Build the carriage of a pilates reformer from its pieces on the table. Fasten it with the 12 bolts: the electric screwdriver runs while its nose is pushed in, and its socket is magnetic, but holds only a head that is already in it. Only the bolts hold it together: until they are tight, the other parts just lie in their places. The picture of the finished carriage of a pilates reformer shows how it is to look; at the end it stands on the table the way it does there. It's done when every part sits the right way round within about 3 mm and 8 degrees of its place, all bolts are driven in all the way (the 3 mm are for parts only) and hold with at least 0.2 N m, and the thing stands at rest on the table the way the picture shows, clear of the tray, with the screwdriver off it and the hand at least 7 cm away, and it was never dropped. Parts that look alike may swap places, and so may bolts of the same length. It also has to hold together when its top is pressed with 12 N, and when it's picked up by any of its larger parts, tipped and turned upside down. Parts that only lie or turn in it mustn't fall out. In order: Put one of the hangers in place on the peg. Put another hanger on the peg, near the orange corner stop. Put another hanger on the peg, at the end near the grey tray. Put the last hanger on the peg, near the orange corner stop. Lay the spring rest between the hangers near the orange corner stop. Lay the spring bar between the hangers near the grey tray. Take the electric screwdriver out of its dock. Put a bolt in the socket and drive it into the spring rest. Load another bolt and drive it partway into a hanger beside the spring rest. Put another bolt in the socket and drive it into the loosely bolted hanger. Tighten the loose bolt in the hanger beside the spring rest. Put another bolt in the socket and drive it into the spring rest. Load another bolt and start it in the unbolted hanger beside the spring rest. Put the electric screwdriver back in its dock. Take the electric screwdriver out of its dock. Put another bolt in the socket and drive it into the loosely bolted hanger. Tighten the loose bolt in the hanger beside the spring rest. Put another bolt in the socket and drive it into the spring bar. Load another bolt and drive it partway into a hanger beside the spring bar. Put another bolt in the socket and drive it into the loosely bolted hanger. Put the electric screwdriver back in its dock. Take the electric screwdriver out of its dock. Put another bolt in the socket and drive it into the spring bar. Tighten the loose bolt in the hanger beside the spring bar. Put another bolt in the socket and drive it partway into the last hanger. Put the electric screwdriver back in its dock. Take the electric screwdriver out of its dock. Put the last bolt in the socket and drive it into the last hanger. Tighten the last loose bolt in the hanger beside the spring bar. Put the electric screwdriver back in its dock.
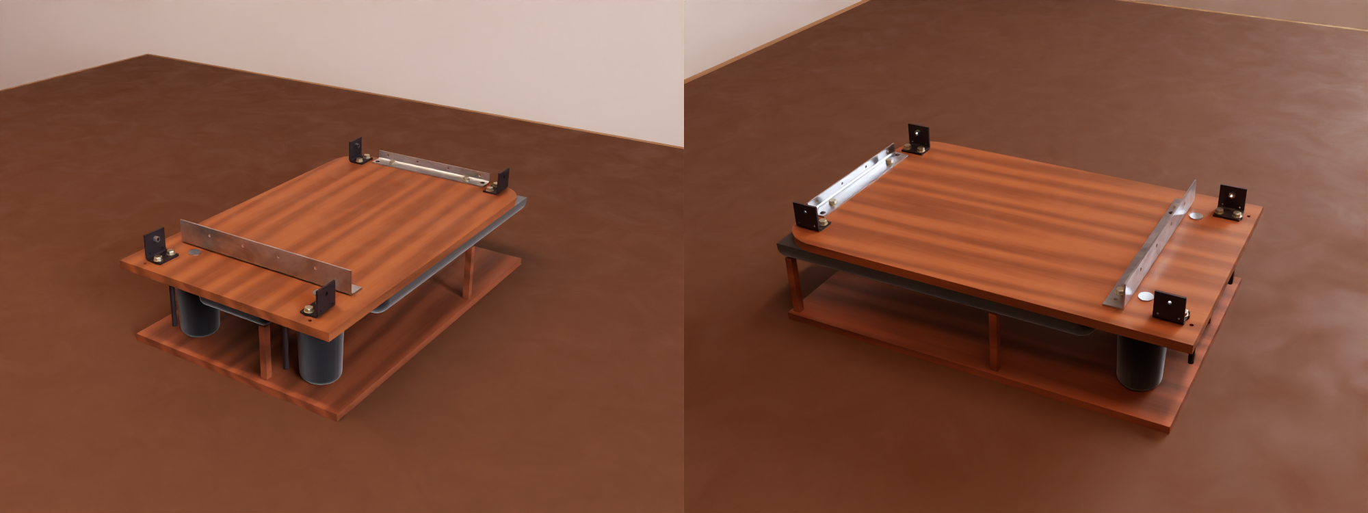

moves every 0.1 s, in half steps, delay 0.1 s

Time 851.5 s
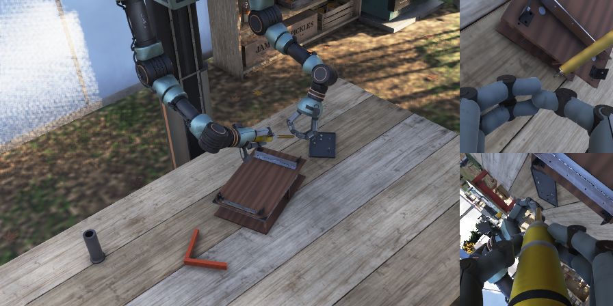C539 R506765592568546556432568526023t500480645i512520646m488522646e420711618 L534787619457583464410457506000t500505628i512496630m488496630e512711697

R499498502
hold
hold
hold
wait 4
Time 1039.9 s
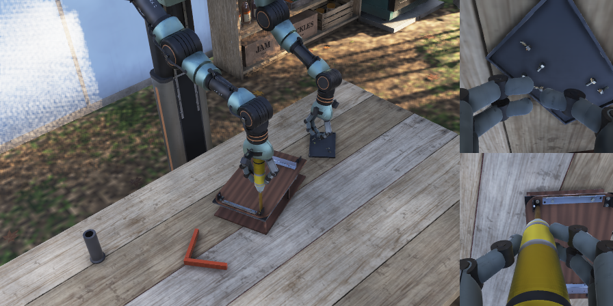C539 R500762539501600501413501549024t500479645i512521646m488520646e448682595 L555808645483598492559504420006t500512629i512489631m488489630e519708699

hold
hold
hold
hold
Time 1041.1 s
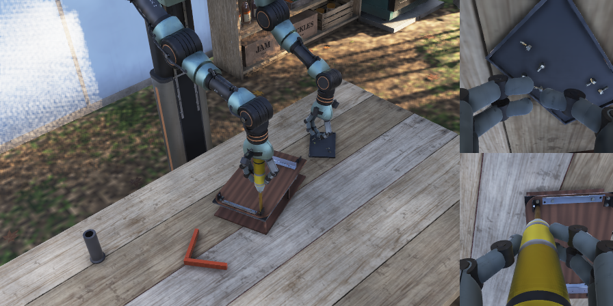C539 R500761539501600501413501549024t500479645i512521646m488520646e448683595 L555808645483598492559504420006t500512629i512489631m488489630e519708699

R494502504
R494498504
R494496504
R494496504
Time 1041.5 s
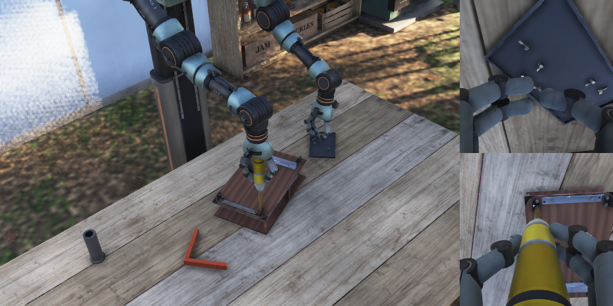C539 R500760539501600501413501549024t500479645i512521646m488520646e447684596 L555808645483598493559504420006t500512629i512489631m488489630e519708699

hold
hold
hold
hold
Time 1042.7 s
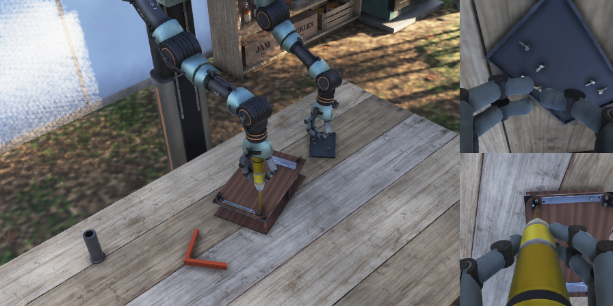C539 R500760539502600501413501549024t500479645i512521646m488520646e446685597 L555808645483598493559504420006t500512629i512489631m488489630e519708699

hold
hold
hold
hold
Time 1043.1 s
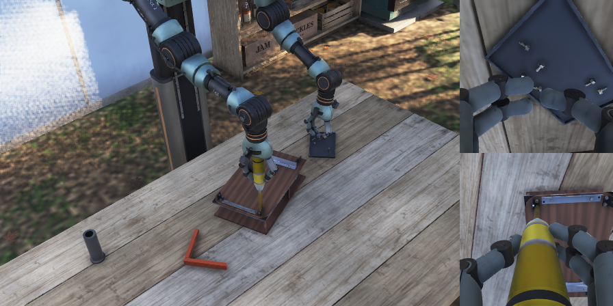C539 R500760539502600501413501549024t500479645i512521646m488520646e446685597 L555808645483598493559504420006t500512629i512489631m488489630e519708699

hold
hold
hold
hold
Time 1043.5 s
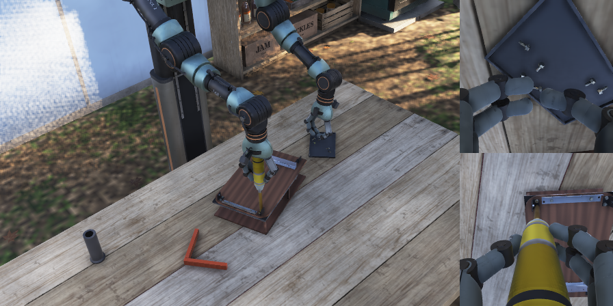C539 R500760539502600501413501549024t500479645i512521646m488520646e446685597 L555808645483598493559504420006t500512629i512489631m488489630e519708699

hold
hold
hold
hold
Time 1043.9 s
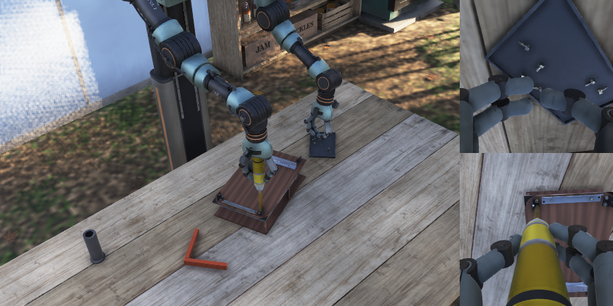C539 R500760539502600501413501549024t500479645i512521646m488520646e446685597 L555808645483598493559504420006t500512629i512489631m488489630e519708699

hold
hold
hold
hold
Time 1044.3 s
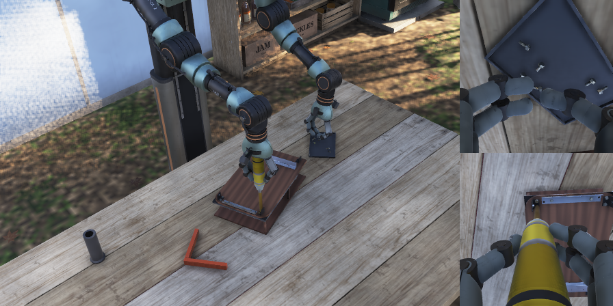C539 R500760539502600501413501549024t500479645i512521646m488520646e446685597 L555808645483598493559504420006t500512629i512489631m488489630e519708699

hold
hold
hold
hold
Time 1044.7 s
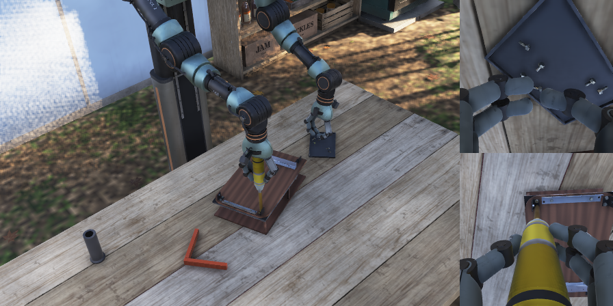C539 R500760539502600501413501549024t500479645i512521646m488520646e446685597 L555808645483598493559504420006t500512629i512489631m488489630e519708699

hold
hold
hold
hold
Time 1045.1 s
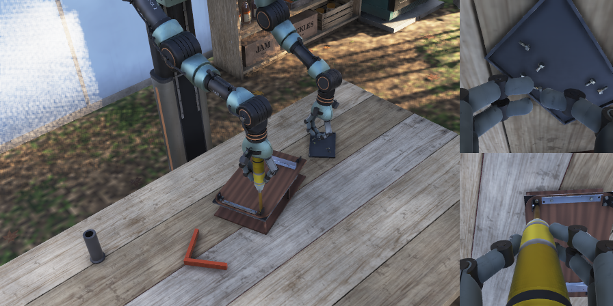C539 R500760539502600501413501549024t500479645i512521646m488520646e446685597 L555808645483598493559504420006t500512629i512489631m488489630e519708699

hold
R497496503
R497490503
R497482503
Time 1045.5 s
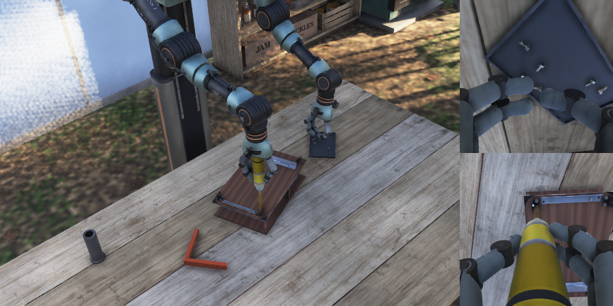C539 R500760539502600501413501549024t500479645i512520646m488519647e446685597 L555808645483598493559504420006t500512629i512489631m488489630e519708699

R497476501
R498466504
R498456504
R499456502
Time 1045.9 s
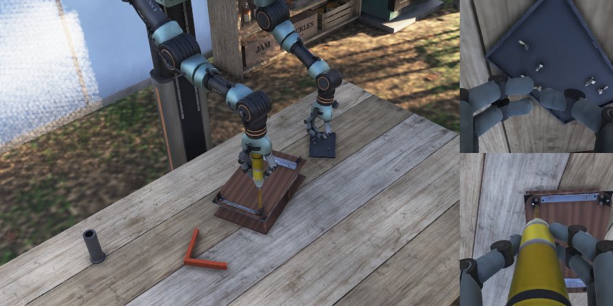C539 R499754540501600501413501549024t500479645i512520646m488519647e445687598 L555808645483598493559504420006t500512629i512489631m488489630e519708699

R497474501
R497488501
hold
hold
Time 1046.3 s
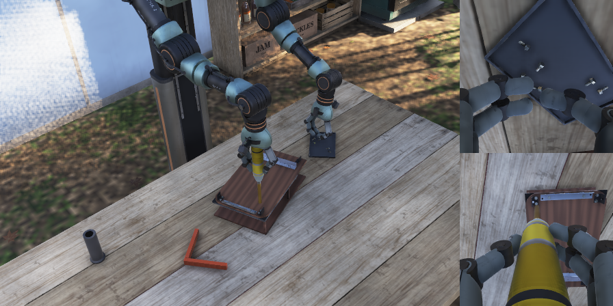C539 R499751539501600501413501549024t500479645i512520646m488519647e445687598 L555808645483598493559504420006t500512629i512489631m488489630e519708699

hold
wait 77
R497496501
R495504496
R491512490
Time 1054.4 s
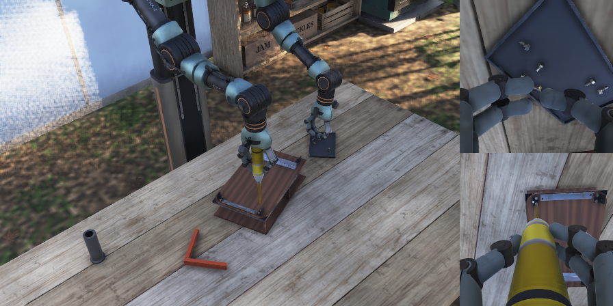C539 R499752539501600501413501549024t500479645i512520646m488519647e445686598 L555808645483598493559504420006t500512629i512489631m488489630e519708699

R491518490
R493518491
R493516495
R496512500
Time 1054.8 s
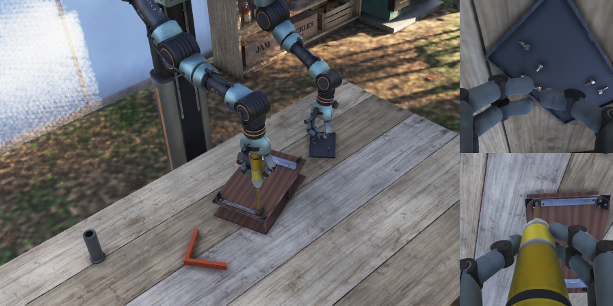C539 R498757537501600501413500549024t500479645i512520646m488519647e446684595 L555808645483598493559504420006t500512629i512489631m488489630e519708699

R497506503
hold
hold
hold
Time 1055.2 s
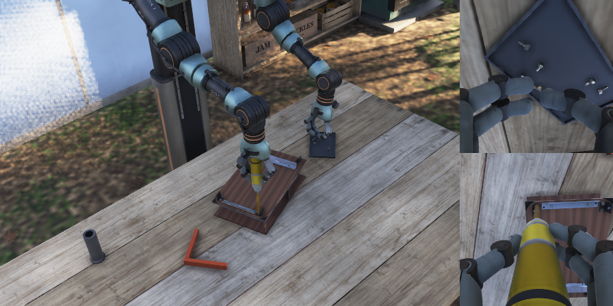C539 R498758536501600501413501549024t500479645i512520646m488519647e446684595 L555808645483598493559504420006t500512629i512489631m488489630e519708699

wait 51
R498496504
hold
R498498504
hold
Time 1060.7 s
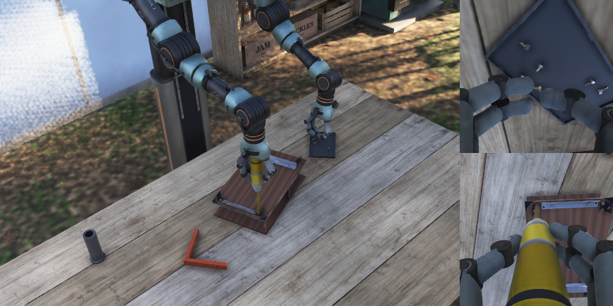C539 R498759537501600501413500549024t500479645i512520646m488519647e446684595 L555808645483598493559504420006t500512629i512489631m488489630e519708699

R497498503
R497498501
R497498503
R497498503
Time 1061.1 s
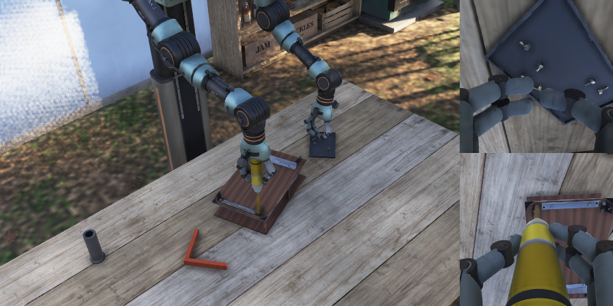C539 R498759536501600501413501549024t500479645i512520646m488519647e446683595 L555808645483598493559504420006t500512629i512489631m488489630e519708699

hold
hold
hold
hold
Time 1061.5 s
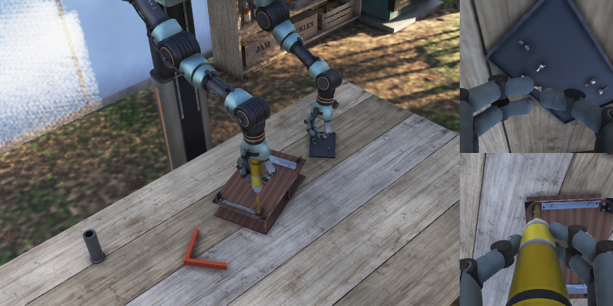C539 R498759537501600501413501549024t500479645i512520646m488519647e446683595 L555808645483598493559504420006t500512629i512489631m488489630e519708699

hold
hold
hold
hold
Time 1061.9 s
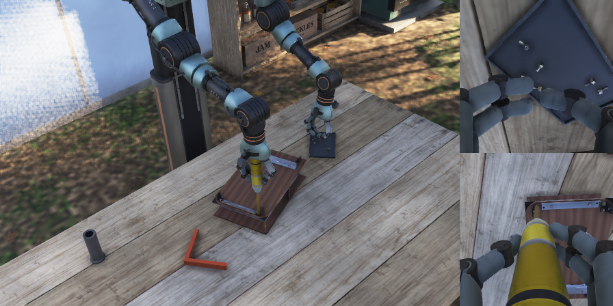C539 R498760537501600501413500549024t500479645i512520646m488519647e446683595 L555808645483598493559504420006t500512629i512489631m488489630e519708699

hold
hold
hold
hold
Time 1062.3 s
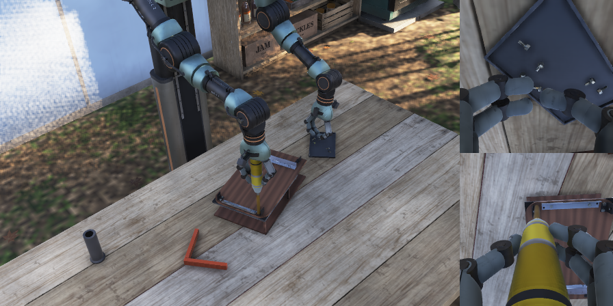C539 R498760537501600501413501549024t500479645i512520646m488519647e446684595 L555808645483598493559504420006t500512629i512489631m488489630e519708699

hold
hold
hold
hold
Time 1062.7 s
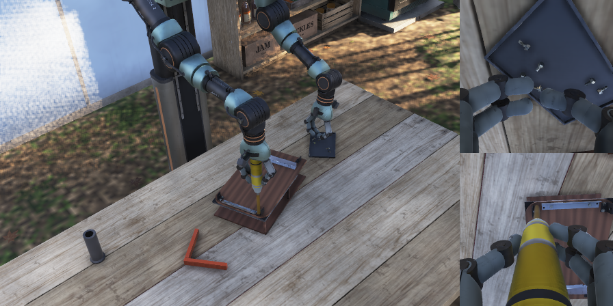C539 R498760537501600501413501549024t500479645i512520646m488519647e446684595 L555808645483598493559504420006t500512629i512489631m488489630e519708699

hold
hold
hold
hold
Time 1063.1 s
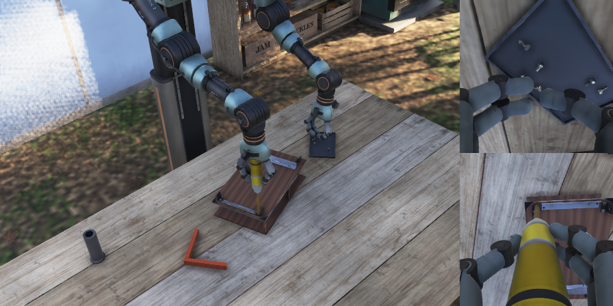C539 R498760536501600501413501549024t500479645i512520646m488519647e446684595 L555808645483598493559504420006t500512629i512489631m488489630e519708699

hold
hold
hold
hold
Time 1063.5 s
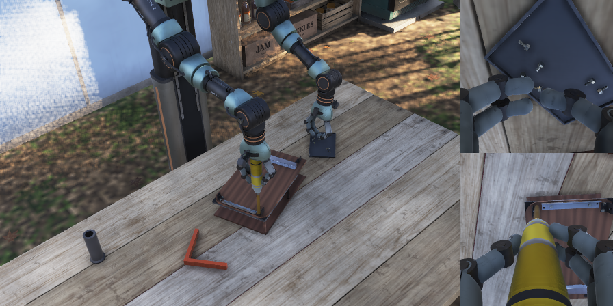C539 R498760536501600501413501549024t500479645i512520646m488519647e446684595 L555808645483598493559504420006t500512629i512489631m488489630e519708699

hold
hold
hold
hold
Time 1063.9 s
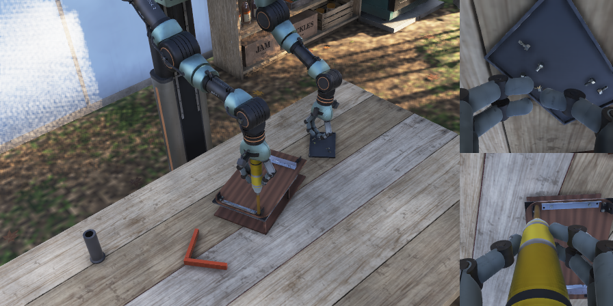C539 R498760536501600501413501549024t500479645i512520646m488519647e446684595 L555808645483598493559504420006t500512629i512489631m488489630e519708699

hold
hold
hold
hold
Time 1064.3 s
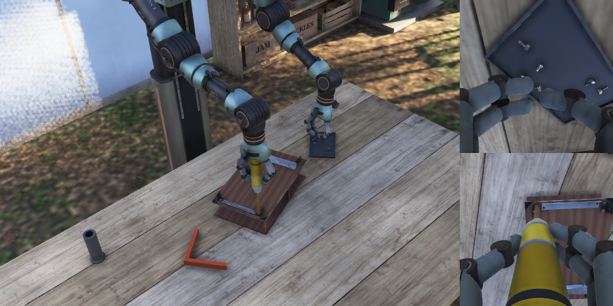C539 R498760536501600501413501549024t500479645i512520646m488519647e446684595 L555808645483598493559504420006t500512629i512489631m488489630e519708699

hold
hold
hold
hold
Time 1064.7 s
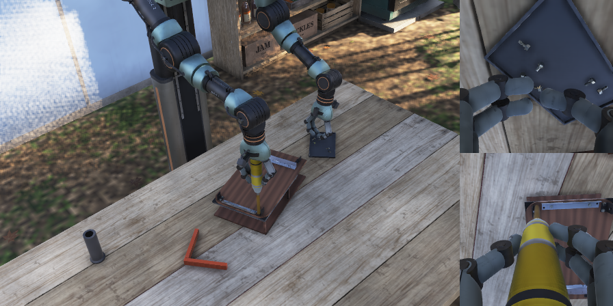C539 R498760536501600501413501549024t500479645i512520646m488519647e446684595 L555808645483598493559504420006t500512629i512489631m488489630e519708699

hold
hold
hold
hold
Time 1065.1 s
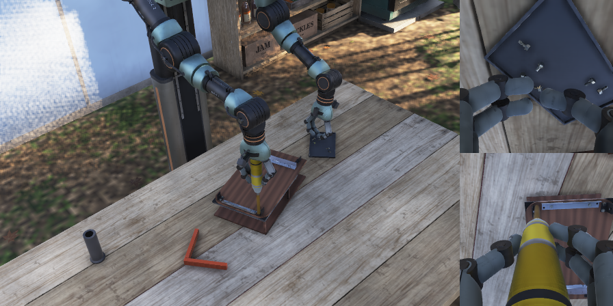C539 R498760536501600501413501549024t500479645i512520646m488519647e446684595 L555808645483598493559504420006t500512629i512489631m488489630e519708699

hold
hold
hold
hold
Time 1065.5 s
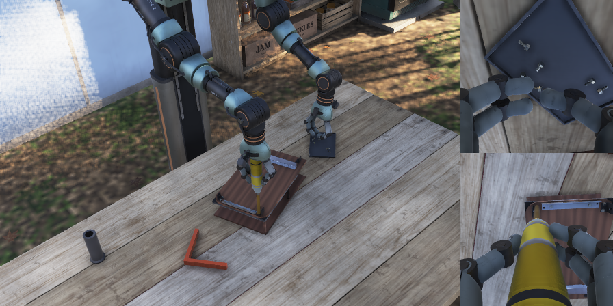C539 R498760536501600501413501549024t500479645i512520646m488519647e446684595 L555808645483598493559504420006t500512629i512489631m488489630e519708699

hold
hold
hold
hold
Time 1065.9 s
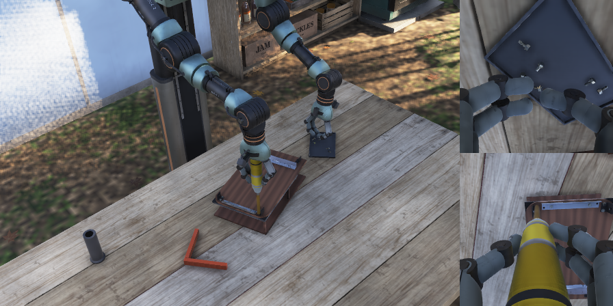C539 R498760536501600501413501549024t500479645i512520646m488519647e446684595 L555808645483598493559504420006t500512629i512489631m488489630e519708699

hold
hold
hold
R498496504
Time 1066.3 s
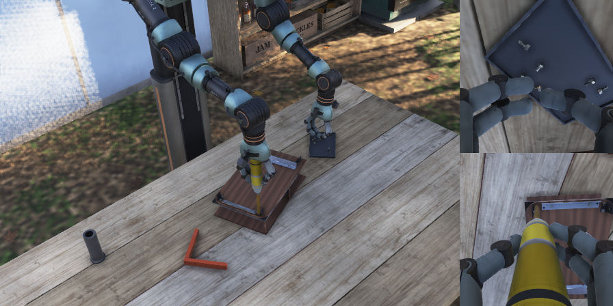C539 R498760536501600501413501549024t500479645i512520646m488519647e446684595 L555808645483598493559504420006t500512629i512489631m488489630e519708699

R498500504
R497502503
R497504503
R497506503
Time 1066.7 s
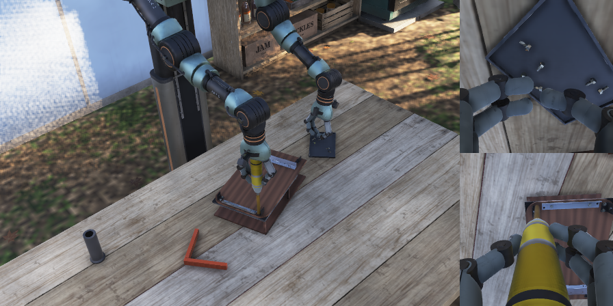C539 R498760537501600501413501549024t500479645i512520646m488519647e446683594 L555808645483598493559504420006t500512629i512489631m488489630e519708699

hold
R497504503
R497506503
hold
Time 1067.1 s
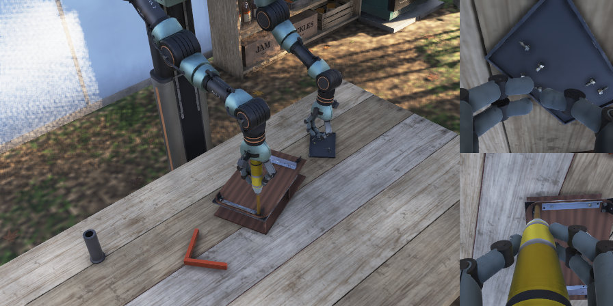C539 R498760536501600501413500549024t500479645i512521646m488519647e446682594 L555808645483598493559504420006t500512629i512489631m488489630e519708699

R497506503
R497508503
R497510503
R497510503
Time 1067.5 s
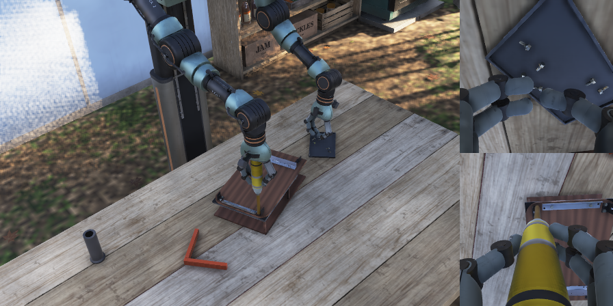C539 R498761536501600501413500549024t500479645i512521646m488519647e447681593 L555808645483598493559504420006t500512629i512489631m488489630e519708699

R496510505
R494512504
R495514502
R495516502
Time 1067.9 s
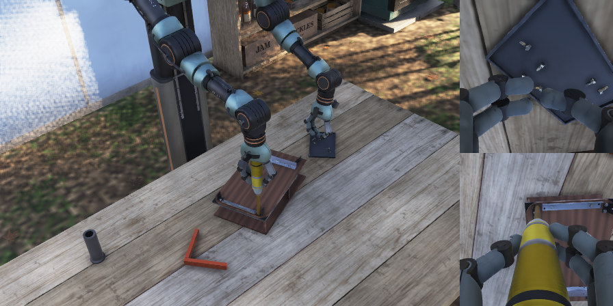C539 R498761536501600501413500549024t500479645i512521646m488520647e447680593 L555808645483598492559504420006t500512629i512489631m488489630e519708699

hold
hold
R496516505
R496516505500502500500
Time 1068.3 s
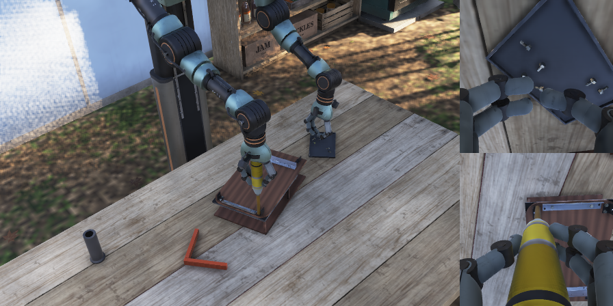C539 R498761536501600501413500549024t500479645i512521646m488520647e448680592 L555808645483598492559504420006t500512629i512489631m488489630e519708699

hold
R494516504
hold
hold
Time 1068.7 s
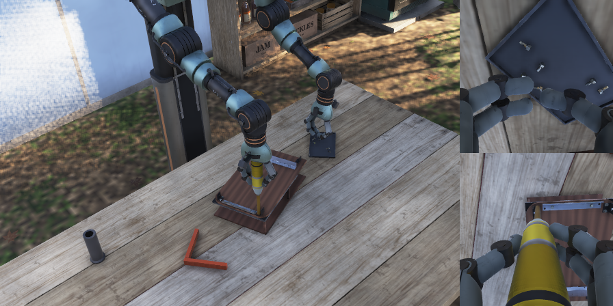C539 R499761536501600501413500550024t500479645i512521646m488520647e448679592 L555808645483598492559504420006t500512629i512489631m488489630e519708699

hold
hold
R494514504
R494510504
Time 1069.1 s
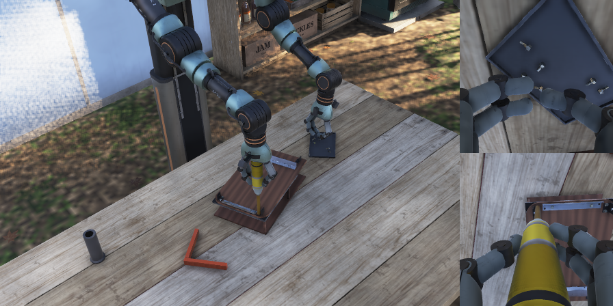C539 R498761536501600501413500550024t500479645i512521646m488520647e448679592 L555808645483598492559504420006t500512629i512489631m488489630e519708699

R494506504
R494502504
R494498504
R496494505
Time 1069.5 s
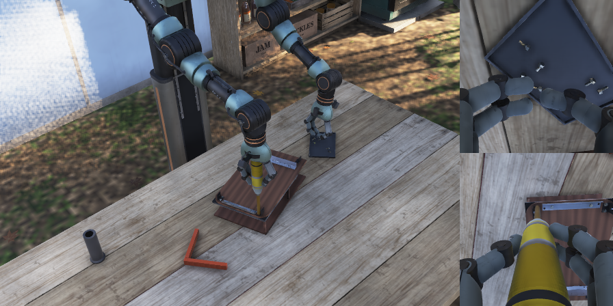C539 R498761536501600501413500550024t500479645i512521646m488519647e447682594 L555808645483598493559504420006t500512629i512489631m488489630e519708699

R496496505
hold
hold
hold
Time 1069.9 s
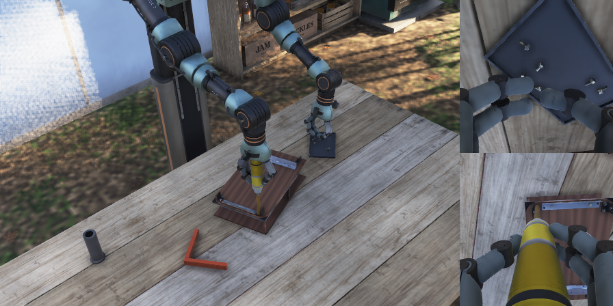C539 R498760536501600501413500550024t500479645i512521646m488519647e446683594 L555808645483598493559504420006t500512629i512489631m488489630e519708699

hold
hold
hold
hold
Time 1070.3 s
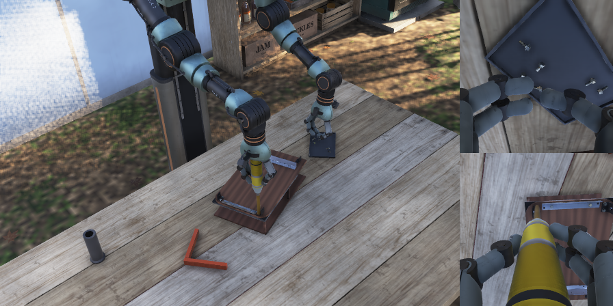C539 R498760537501600501413500550024t500479645i512521646m488519647e446683594 L555808645483598493559504420006t500512629i512489631m488489630e519708699

R497496503
R497490503
R497484503
R497478501
